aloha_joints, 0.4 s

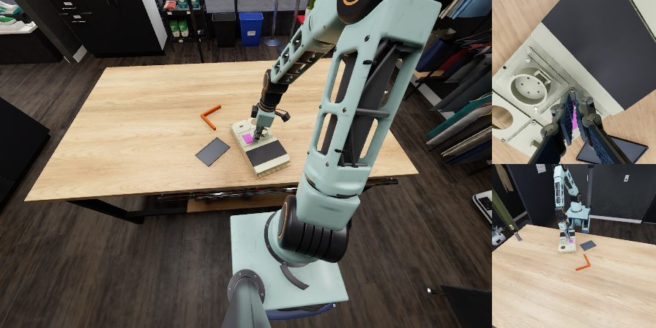R joints 20 31 22 117 -3 33 -80, 465 38 834, 2 17 -99, -99 15 0, 6. Torso joints 308. Base. Camera -14 129 1427, 50 -5 -87, -9 -100 0
[0.345, 0.537, 0.384, 2.043, -0.044, 0.569, -1.388, 0.05, 0.308, 0.000, 0.000, 0.000]

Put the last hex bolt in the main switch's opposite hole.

[0.350, 0.542, 0.384, 2.045, -0.045, 0.563, -1.394, 0.04, 0.308, 0.000, 0.000, 0.000]
